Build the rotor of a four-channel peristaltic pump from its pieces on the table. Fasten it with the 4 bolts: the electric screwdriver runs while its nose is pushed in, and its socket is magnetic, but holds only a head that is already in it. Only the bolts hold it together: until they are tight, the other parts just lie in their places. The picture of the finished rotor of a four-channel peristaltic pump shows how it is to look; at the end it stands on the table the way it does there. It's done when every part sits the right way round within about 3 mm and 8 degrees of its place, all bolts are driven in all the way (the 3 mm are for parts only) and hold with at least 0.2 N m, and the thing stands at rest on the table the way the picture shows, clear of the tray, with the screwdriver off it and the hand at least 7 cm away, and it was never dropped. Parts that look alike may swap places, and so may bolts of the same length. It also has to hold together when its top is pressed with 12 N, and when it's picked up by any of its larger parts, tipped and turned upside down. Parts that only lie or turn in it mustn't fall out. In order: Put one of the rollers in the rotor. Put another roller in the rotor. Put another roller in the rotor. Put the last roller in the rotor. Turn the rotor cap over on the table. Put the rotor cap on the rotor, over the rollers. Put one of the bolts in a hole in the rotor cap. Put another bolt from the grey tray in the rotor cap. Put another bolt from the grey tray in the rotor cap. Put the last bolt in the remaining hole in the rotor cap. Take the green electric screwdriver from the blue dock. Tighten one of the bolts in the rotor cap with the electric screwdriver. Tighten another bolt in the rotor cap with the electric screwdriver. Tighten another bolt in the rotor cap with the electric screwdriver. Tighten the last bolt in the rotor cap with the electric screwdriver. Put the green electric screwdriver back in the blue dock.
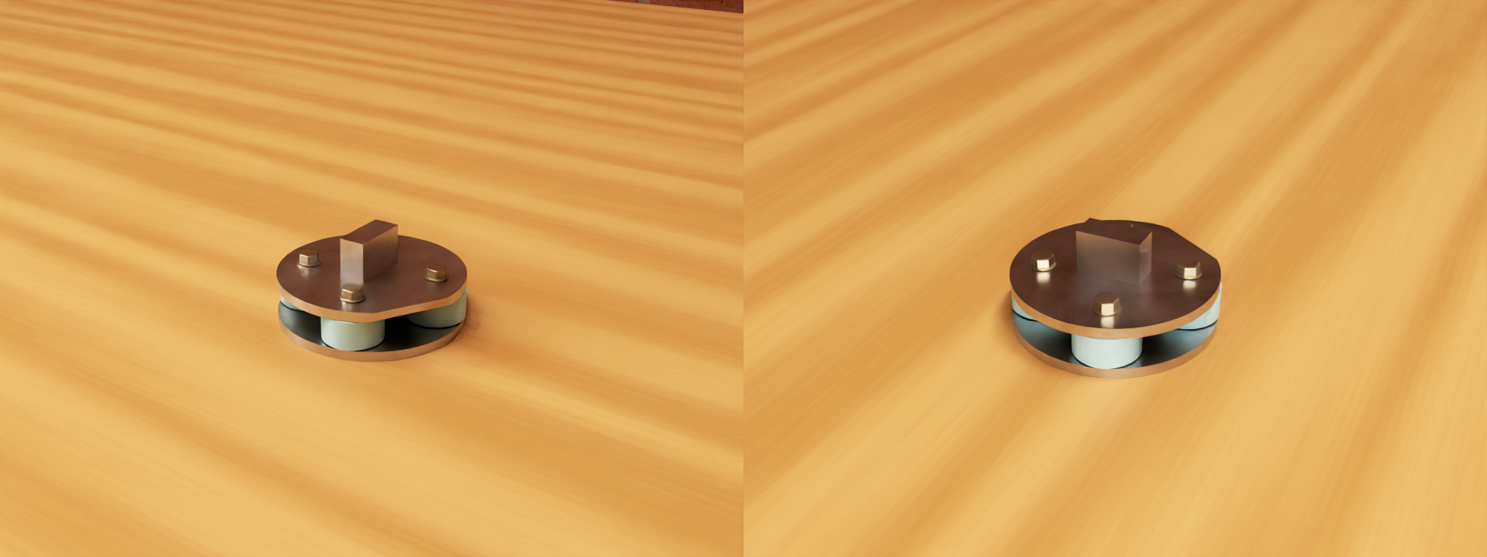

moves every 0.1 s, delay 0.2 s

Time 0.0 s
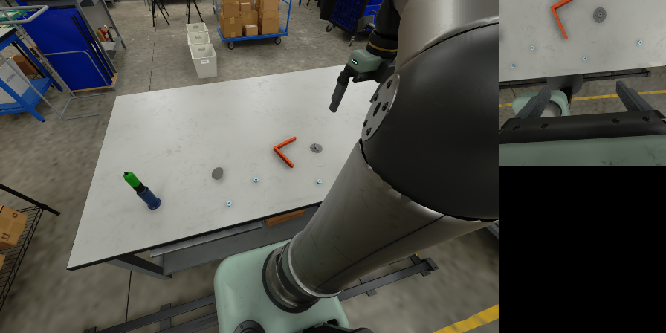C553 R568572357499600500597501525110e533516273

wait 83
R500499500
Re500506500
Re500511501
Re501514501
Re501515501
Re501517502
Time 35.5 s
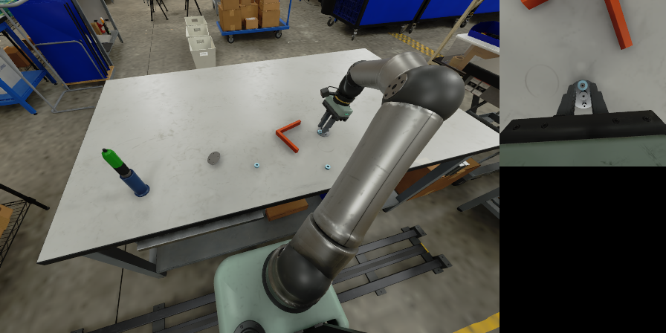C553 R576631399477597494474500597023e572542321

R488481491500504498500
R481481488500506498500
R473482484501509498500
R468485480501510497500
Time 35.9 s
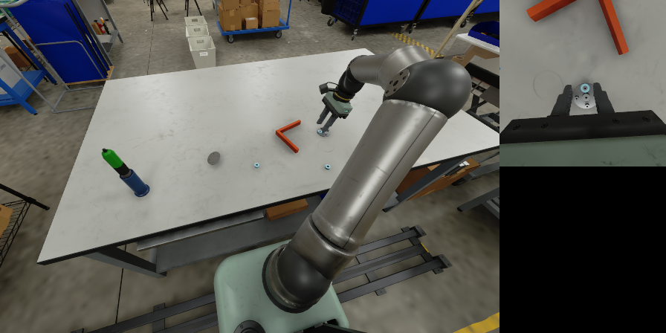C553 R573625397478597494478501598036e569538317

R464490476500511496500
R461495475499511496500
R460497473500511496500
R460498473500512496500
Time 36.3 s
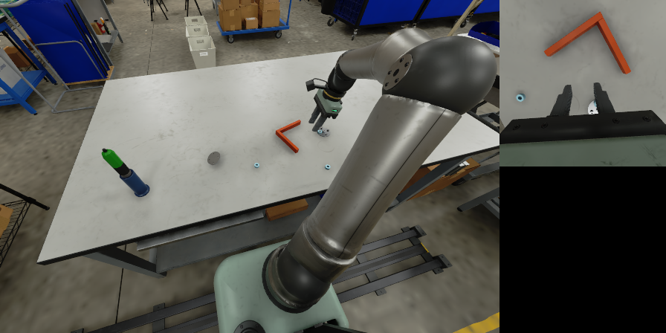C553 R559619388482598499493500600036e558527307

R460498473499512497500
R459499474499511497500
R458500474499511496500
R459501475499511496500
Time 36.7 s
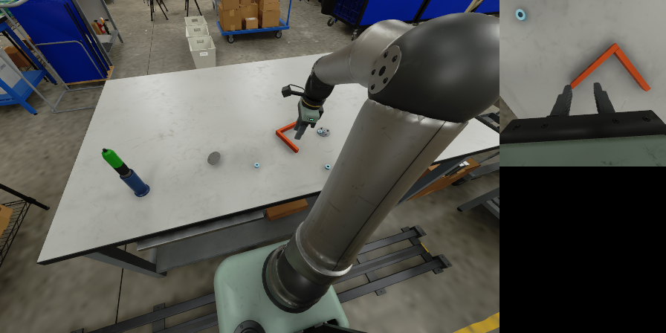C553 R542618377487599501511500599036e544520295

R460502474499512497500
R462504474498512497500
R465508476498511497500
R469512480499510497500
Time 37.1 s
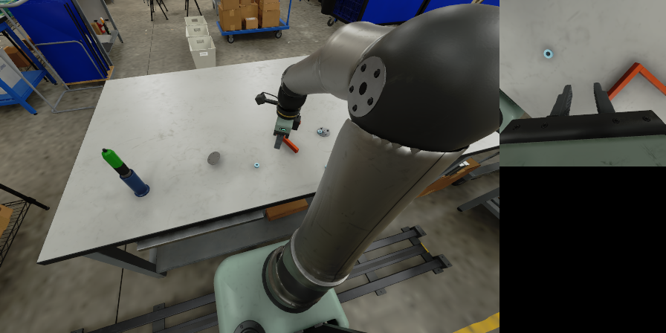C553 R523618365493600502529500596036e534517284

R475515483499509497500
R482516488498507498500
R489515493498506498500
R494512496499504499500
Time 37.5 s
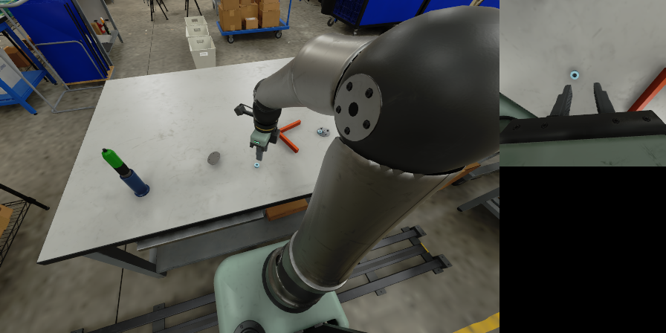C553 R510623356498600501543500590036e531516281

R497506498500502500500
hold
hold
hold
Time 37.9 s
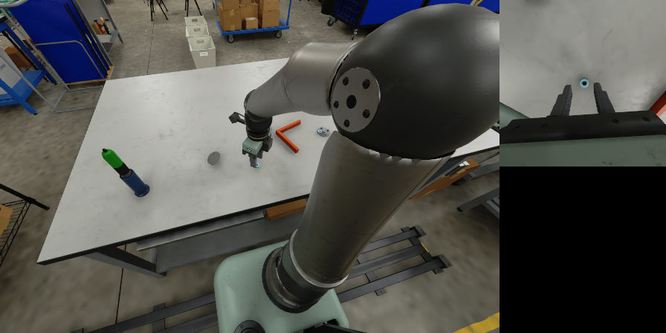C553 R506628354500600499549501587036e531517284

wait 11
R500500500500500500492
R500504501
R500509502
R500512502
R500513501
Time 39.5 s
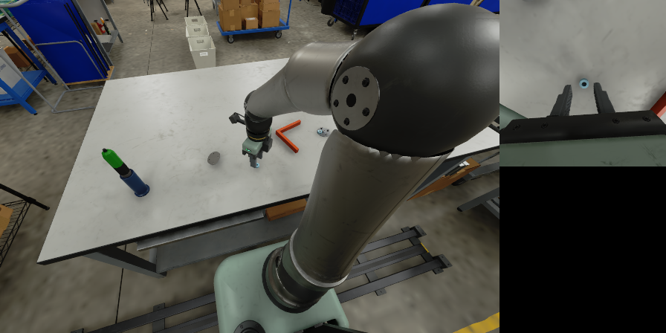C553 R506630355500600500549501587036e531517284

R500511501
R501508500
R501504500
hold
